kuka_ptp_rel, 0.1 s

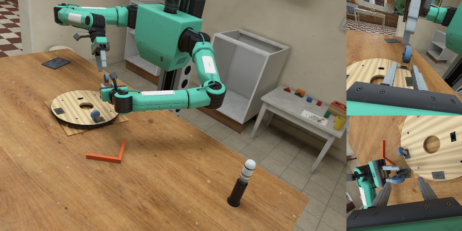R joints 86 26 -77 110 -100 63 -73, 556 73 226, 23 60 -77, -29 -71 -64, 63. L joints 74 48 -84 85 -19 75 -91, 576 144 168, -37 -91 -18, -93 37 5, 35. Torso joints 531. Base. Camera 1305 999 752, -71 -47 -52, -63 75 19

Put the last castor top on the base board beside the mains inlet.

R: PTP_REL {A1 0.07, A2 -0.04, A3 0.05, A4 -0.06, A5 0.08, A6 0.05, A7 -0.01}
L: PTP_REL {A1 0.07, A2 -0.49, A3 -0.31, A4 0.39, A5 0.42, A6 -0.91, A7 -0.64}
L: GRIP(1.1)
SET_torso({t1 -0.8})
